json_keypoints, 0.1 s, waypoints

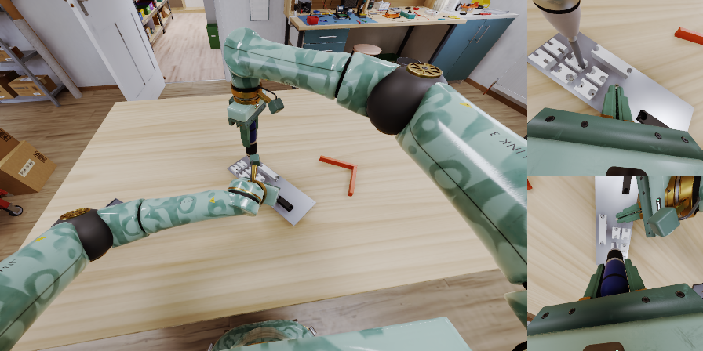R 598 -21 171, 1 0 -100, -83 55 -1, 33. L 531 -60 23, 63 -33 -70, -47 -88 0, 2. Base. Camera 178 -9 519, 62 -8 -78, -12 -99 0
{"right": {"points": [596.9, -21.4, 291.2, 619.9, -36.0, 171.3, 575.8, -6.8, 171.0]}, "left": {"points": [455.8, -20.4, 107.8, 526.0, -70.0, 23.3, 536.2, -50.8, 23.4]}, "base": [0.0, 0.0, 0.000]}

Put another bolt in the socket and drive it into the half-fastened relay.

{"right": {"points": [597.0, -21.5, 301.2, 616.0, -33.9, 181.4, 580.4, -9.9, 181.0]}, "left": {"points": [457.0, -21.3, 106.2, 526.8, -69.8, 20.9, 536.2, -52.2, 20.9]}, "base": [0.1, 0.6, 0.000]}
